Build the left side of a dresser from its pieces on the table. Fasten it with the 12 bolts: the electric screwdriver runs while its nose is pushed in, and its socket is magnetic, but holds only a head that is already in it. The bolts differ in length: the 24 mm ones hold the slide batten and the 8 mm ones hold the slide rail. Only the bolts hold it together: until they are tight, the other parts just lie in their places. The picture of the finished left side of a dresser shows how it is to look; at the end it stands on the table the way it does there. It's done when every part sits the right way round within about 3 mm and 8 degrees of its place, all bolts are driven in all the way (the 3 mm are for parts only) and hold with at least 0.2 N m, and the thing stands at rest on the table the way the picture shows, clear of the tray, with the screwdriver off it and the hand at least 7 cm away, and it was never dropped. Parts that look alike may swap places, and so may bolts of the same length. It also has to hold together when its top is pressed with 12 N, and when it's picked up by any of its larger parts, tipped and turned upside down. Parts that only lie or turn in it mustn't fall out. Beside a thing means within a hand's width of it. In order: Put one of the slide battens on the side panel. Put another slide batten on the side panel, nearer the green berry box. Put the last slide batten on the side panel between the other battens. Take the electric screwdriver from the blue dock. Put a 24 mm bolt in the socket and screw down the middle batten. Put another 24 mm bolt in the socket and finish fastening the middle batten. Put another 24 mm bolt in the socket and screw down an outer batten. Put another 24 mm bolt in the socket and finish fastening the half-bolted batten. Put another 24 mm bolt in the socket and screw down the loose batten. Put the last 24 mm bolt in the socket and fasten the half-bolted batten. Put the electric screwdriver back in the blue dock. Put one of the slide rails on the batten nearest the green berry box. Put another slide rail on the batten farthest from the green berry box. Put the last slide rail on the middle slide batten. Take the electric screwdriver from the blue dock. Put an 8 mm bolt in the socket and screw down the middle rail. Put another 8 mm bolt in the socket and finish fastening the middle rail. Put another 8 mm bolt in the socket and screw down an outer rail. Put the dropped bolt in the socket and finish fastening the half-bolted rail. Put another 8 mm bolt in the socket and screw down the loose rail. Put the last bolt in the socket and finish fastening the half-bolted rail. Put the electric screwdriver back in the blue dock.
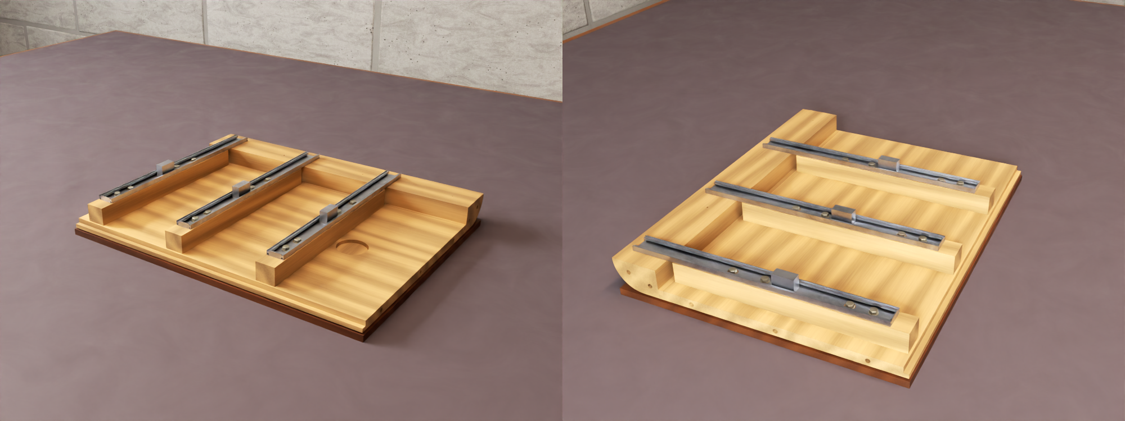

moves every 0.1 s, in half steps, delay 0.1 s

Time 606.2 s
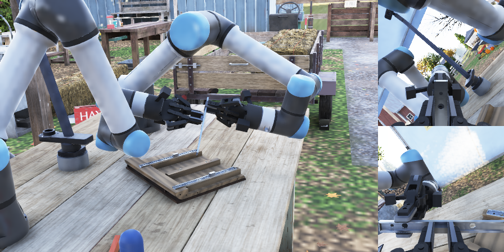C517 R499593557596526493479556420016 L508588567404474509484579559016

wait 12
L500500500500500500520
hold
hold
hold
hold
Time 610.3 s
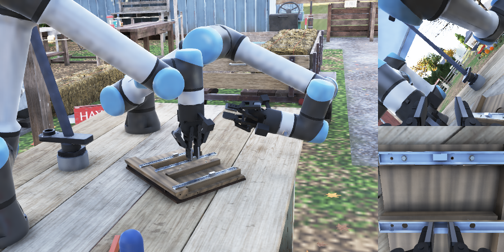C517 R494617543500600500416500446016 L522592566404474509484579559036

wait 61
R500502502
R500504504
R498510504
R496516504
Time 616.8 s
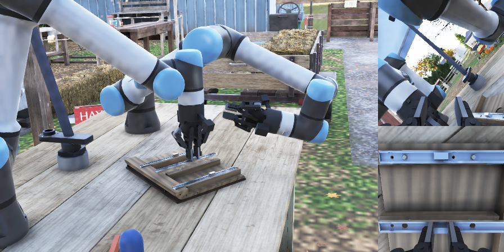C517 R494618543500600500416500446016 L522592566404474509484579559036

R494518504
R498514502
R500508500
R500504500
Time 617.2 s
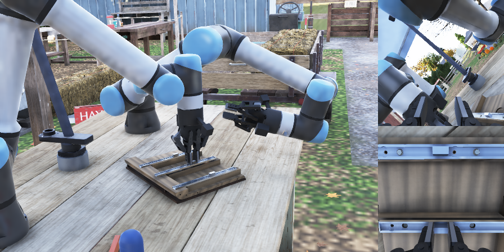C517 R493621544500600500416500446016 L522592566404474509484579559036

R500502500
R500504500
R500504500
hold
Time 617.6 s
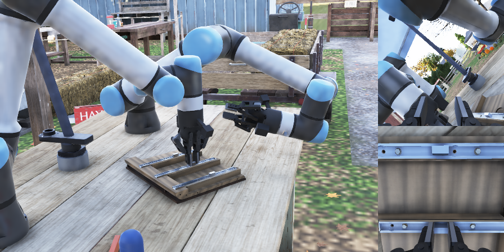C517 R493622544500600500416500446017 L522592566404474509484579559036

R500504500
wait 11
R500504500500500500514
R500502500500500500506
hold
hold
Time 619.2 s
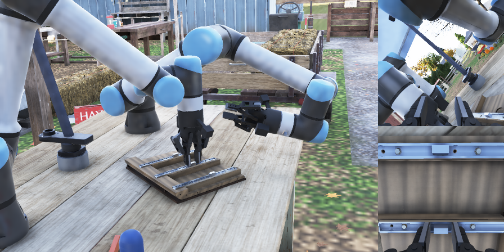C517 R493622544500600501416500446031 L522592566404474509484579559036

hold
R500502500
hold
R498502498
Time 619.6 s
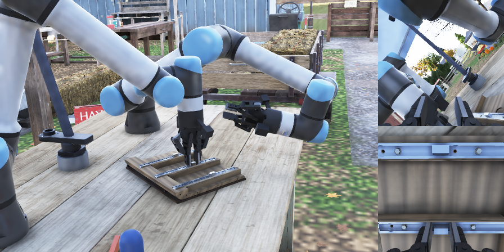C517 R493622544500600501416500446023 L522592566404474509484579559036

R496502498
R498502498
R502502502
R504504504
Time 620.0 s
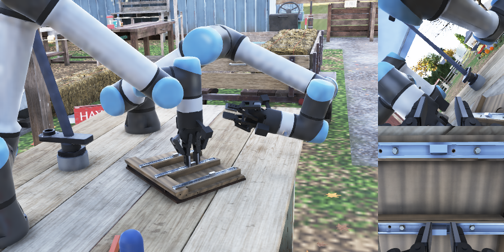C517 R493623544500600501416500446023 L522592566404474509484579559036

R504504504
R500504502
R496502502
R496502500
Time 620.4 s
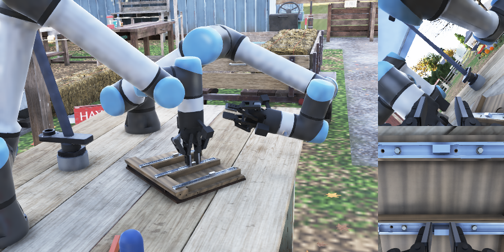C517 R493623544500600500416500446022 L522592566404474509484579559036

R500502498
R504502496
R504502494
R500502496
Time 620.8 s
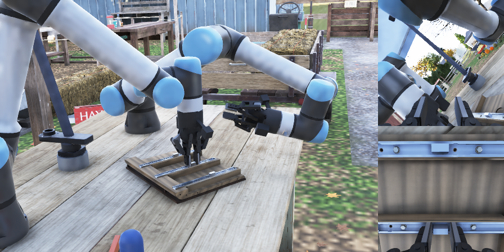C517 R493623544500600500416500446023 L522592566404474509484579559036

R496502498
R494502502
R498502506
hold
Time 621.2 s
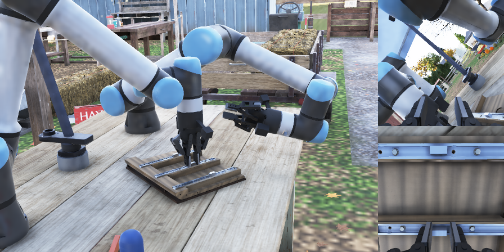C517 R493623544500600500416500446023 L522592566404474509484579559036

R502502500
hold
hold
hold
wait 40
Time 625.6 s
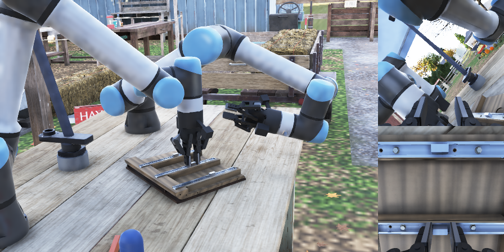C517 R493623544500600500416500446023 L522592566404474509484579559036

hold
L502502502500500498472
R502494500 L507506512502498494500
R500484496 L512508525505494490500
R499470490 L519512547509492481500
R496462478498498498537 L527516566512490473500
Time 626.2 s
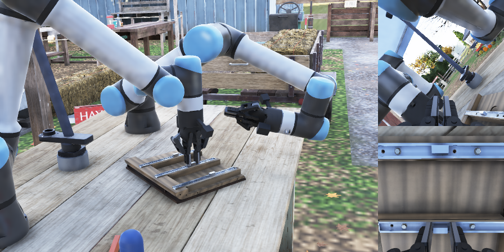C517 R493621544500600500416500446023 L524593569403478506486579560006

R493456458496498498500 L534518582516486467500
R488452437496498498500 L538520588517486463500
R486456417496498496500 L540522589517486459500
R485462405494498494500 L540522591517486459500
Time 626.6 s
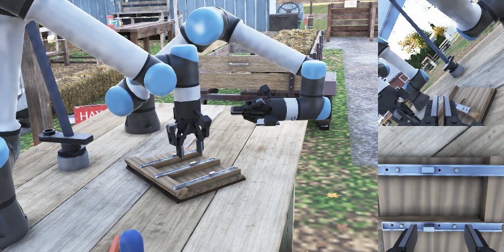C517 R491612535502600499417500445060 L531597585400500496497573568006

R485468399492496497500 L536520592517486459500
R484468393492496497500 L535520594517486459500
R482468393492498497500 L536520592517486459500
R483468395492498497500 L539520594517486459500
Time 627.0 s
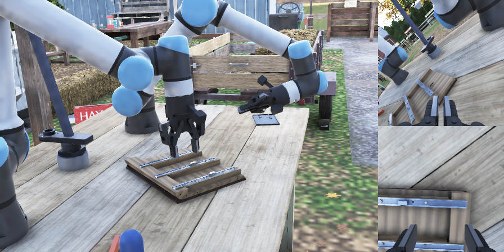C517 R488604513506600495418502443060 L539602606406530486509563577006

R481470399492496497500 L536518592517486461500
R481470399492496497500 L539520594517486461500
R481468401492498497500 L538520592517486461500
R483466399492498495500 L540518591519486459500
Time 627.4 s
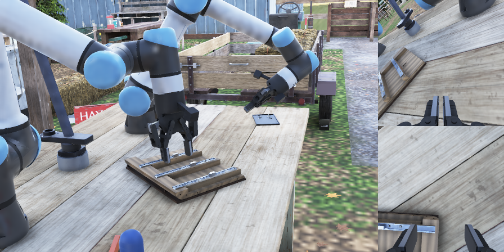C517 R483598491509599490420502440060 L548606626420557481515550585006

R483466399492496495500 L541520593519486459500
R483466399492496497500 L539524596519486461500
R483464397492498497500 L539524594519486461500
R483464397492498497500 L540522591519486461500
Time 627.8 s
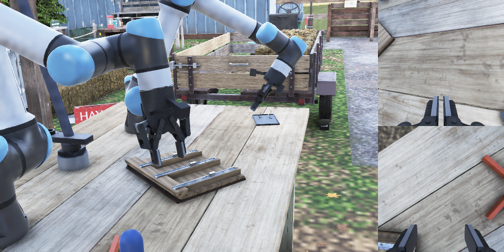C517 R478589466514598486421502438060 L558612649445582482516531594006

R485466397492498497500 L542520591519488461500
R484466393492498497500 L543522595519486459500
R482466393492498495500 L541522595519486459500
R481468395492496495500 L537522594519486463500
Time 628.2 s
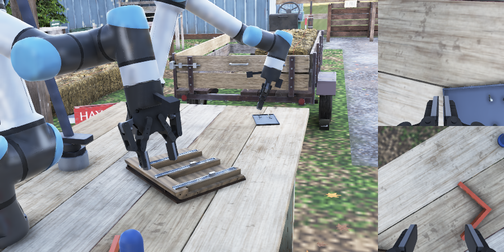C517 R475583447517597482422502437060 L566616667469594488513517598006

R479468395492496497500 L534518586518488467500
R481470395492498497500 L527516570514490471500
R481470395492498497500 L519512547511494479500
R483466397492498495500 L512508525507496487500
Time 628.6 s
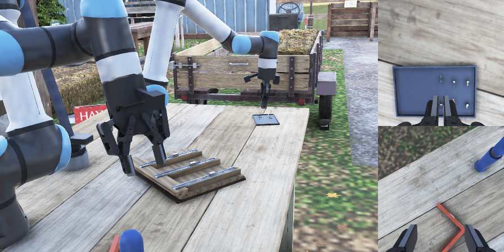C517 R470576424521595478424501435060 L574620685494600497505504600006

R483464399492498495500 L505504510504500494500
R483464397492498495500 L502502502
R481466397492498497500
R483470401494496496500
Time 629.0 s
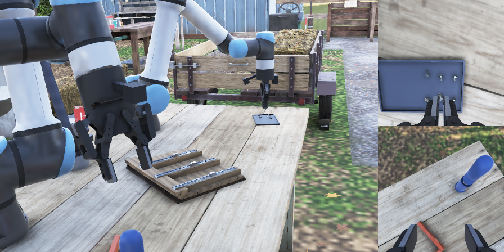C517 R466568402525593474426501433060 L575621689499600499504501600006

R490482410494498496500
R497496424494498496500
R502510444
R505520464496500498500
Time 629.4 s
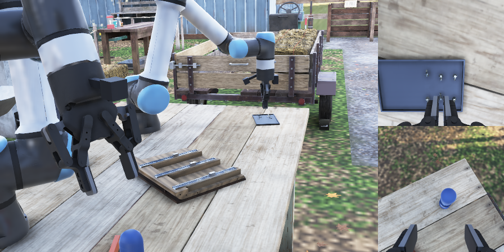C517 R463564382528591471427500431060 L575621689500600500504500600006

R507522479
R507518491
hold
hold
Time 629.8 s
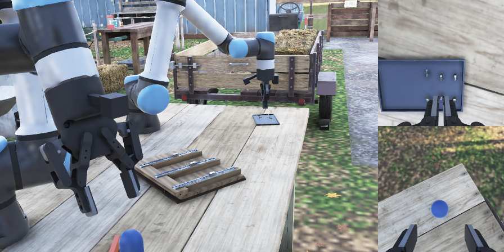C517 R465568377528591469427500431060 L575621689500600500504500600006

hold
hold
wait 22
R502508498
R504518496
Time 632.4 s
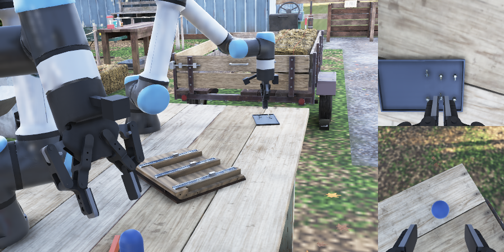C517 R465568377528591469427499431060 L575621689500600500504500600006

R509532491
R517544487
R519550485
R517548485
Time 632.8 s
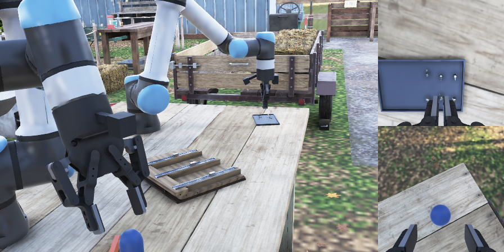C517 R467575375528591469427499431060 L575621689500600500504500600006

R515542485
R513536485
R509526489
R504516496
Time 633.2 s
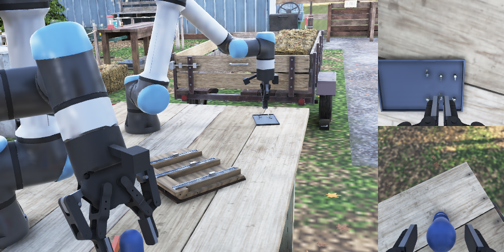C517 R470584371528591469427499431060 L575621689499600500504500600006

R502506498
hold
hold
R500500500500500500460
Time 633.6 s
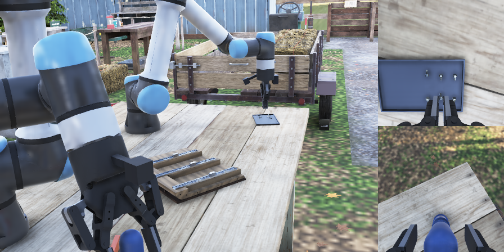C517 R471586370528591469427499431060 L575621689500600500504500600006

R500500500500500500460
R500500500500500500460
R500502502500500500469
hold
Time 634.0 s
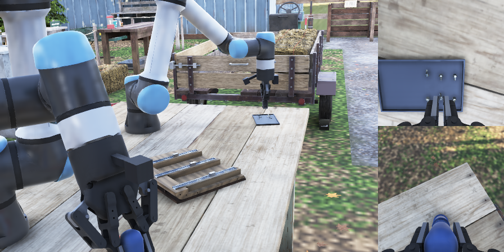C517 R471586370529591469427499431031 L575621689500600500504500600006

hold
hold
hold
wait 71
L496508500
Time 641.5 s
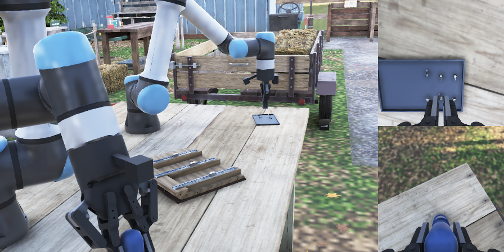C517 R471586371529590468427499431031 L575621689500600500504500600006

L492520501
L488530499
L488536499
L492528501
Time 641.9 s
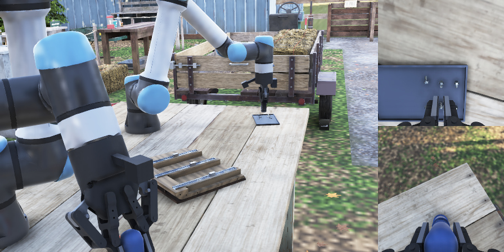C517 R471586371529590468427499431031 L573626689499600499504501600006

L498518500
L500510500
L500508500
R500502500 L500506502
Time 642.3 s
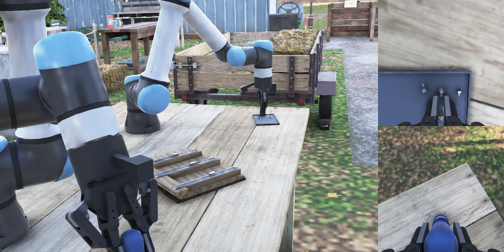C517 R471586371529590468427499431031 L573630689499600500504501600006

L500506500
L500506500
R500502500502500500500 L498504500
L494502500
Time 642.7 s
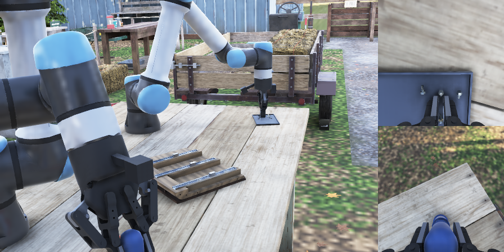C517 R471586371529591469427499431031 L573631689499600500504501600006

L488500501
L482500499
L480500499
L480502501
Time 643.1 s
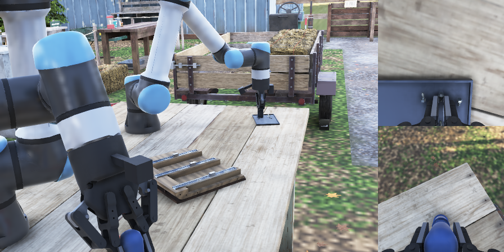C517 R471586370529591469427499431031 L570631689500600499504501600006

L484502501
L490502499
L494502498
hold
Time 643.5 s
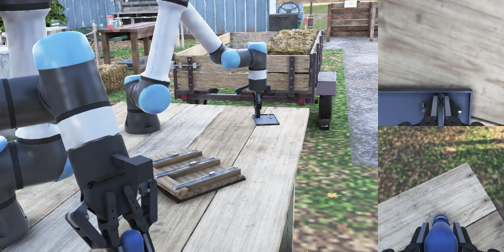C517 R471586370529591469427499431031 L567631689500600500504500600006

L498502500
L498502500500500500495
hold
hold
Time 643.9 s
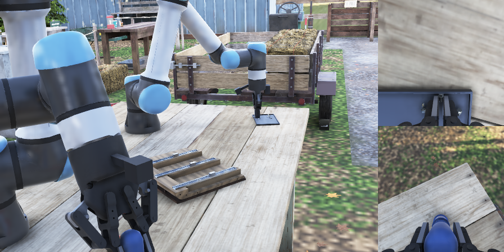C517 R471586370529591469427499431031 L567631689500600500504500600002

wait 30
R500500500
R500494500 L498500500
R498486502 L500494500
R498468502 L498480496498496502500
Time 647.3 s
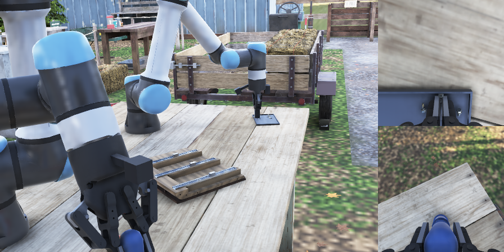C517 R471586371529591469427500431031 L567631689500600500504500600002

R500450500 L493468488496492506500
R500432498 L484456471493482511500
R500424500 L473452452489472517500
R502418502 L461454433484460523500
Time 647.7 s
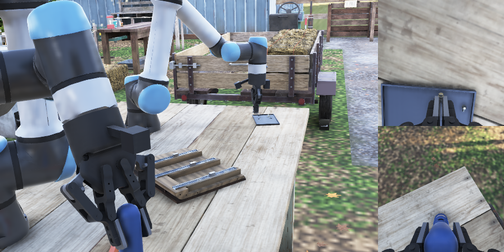C517 R470575371529591469427500431031 L564624685495600496494504600002

R504418506500498500500 L454460419478450530500
R505428520502496498500 L450468411476446534500
R509442539502492496500 L447474407474444536500
R513464565503488492500 L447480405474442536500
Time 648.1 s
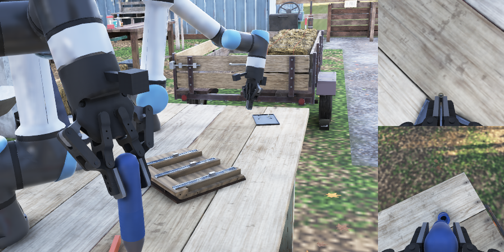C517 R472558374530591471429501430031 L554616667479595477456512589002

R518488587505484492500 L445482406474442534500
R521502599505482490500 L445488408474442532500
R523506607507482489500 L446494412474444532500
R522508611507482489500 L452502421476450530500
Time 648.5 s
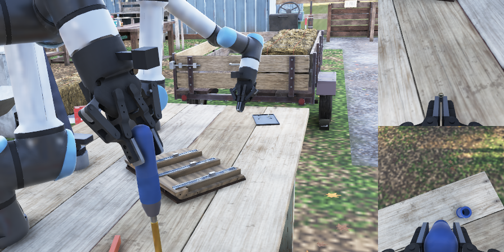C517 R476556393540589477438508422031 L542612647472583451421509560002

R522508611507480489500 L461506431482458525500
R522508609507480489500 L474508450487470517500
R522508609507480489500 L484510467491480511500
R521508607507480489500 L491506485
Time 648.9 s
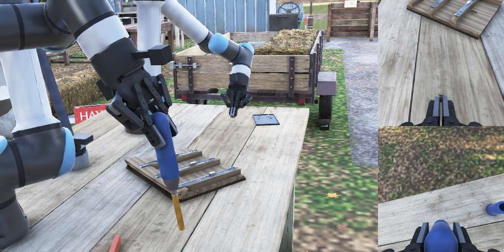C517 R481558417549586488450516415031 L534614634475572435407501536002

R524508609507480489500 L496502494
R524508609507480489500
R523508607507482489500
R522508609509480489500
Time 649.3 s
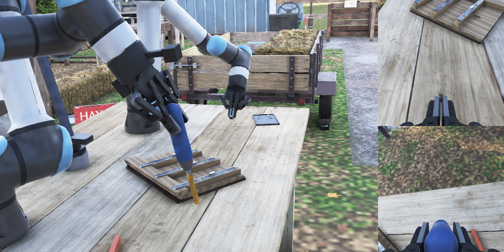C517 R486561440556583499464523409031 L533614633476571433406500534002

R520508607507480489500
R519508605507480489500
R520508607507480489500
R522504609507480487500
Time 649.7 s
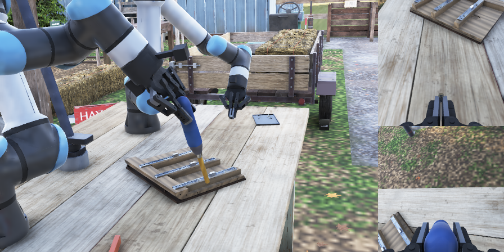C517 R491563464562578511480529407031 L533614633476571433406500534002

R524504611509482487500
R526506608509482489500
R526508608507480489500
R524510609507480489500
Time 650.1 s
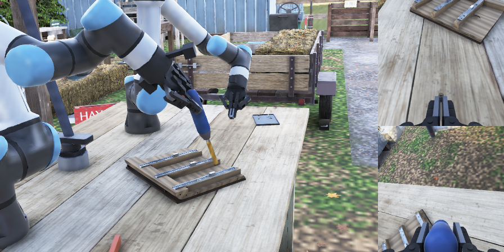C517 R497564488565572524495535406031 L533614633476571433406500534002

R524510609507480487500
R522508609507480487500
R520508609509480489500
R522508611509480489500
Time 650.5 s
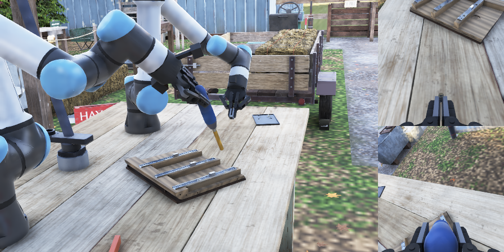C517 R502566511566566536511539408031 L533614633476571434406500534002

R524508613507480487500
R522508609507480487500
R521508607509480487500
R521508607509480489500
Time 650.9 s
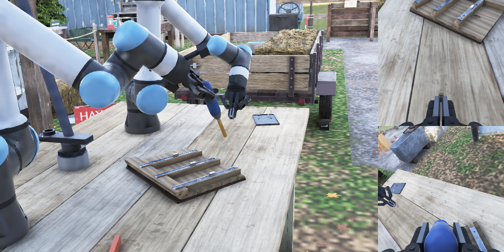C517 R507569538565557550529541414031 L533614633476571434406500534002

R522506609509480489500
R522506609507480487500
R524508609507480487500
R523508607509480487500
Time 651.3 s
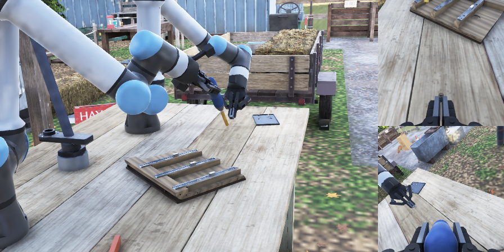C517 R512570559562551560543542420031 L533614633476571434406500534002

R521508603509482487500
R519512599507482489500
R521516593507484491500
R520518579507488491500
